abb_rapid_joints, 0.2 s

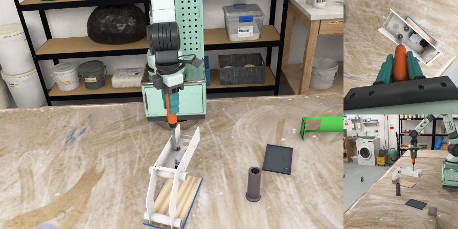R joints -15 15 -11 120 3 45 63, 384 10 1057, 0 -1 -100, 86 50 0, 30. Camera 1247 88 1579, -84 -8 -54, -4 100 -8
MoveAbsJ [-15.5,15.2,-10.7,120.2,3.5,44.8,62.7], vmax, fine, tool0;
g_MoveTo 29.5;

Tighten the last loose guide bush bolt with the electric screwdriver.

MoveAbsJ [-15.5,15.3,-10.6,120.7,3.6,43.9,62.7], vmax, fine, tool0;
g_MoveTo 0.0;
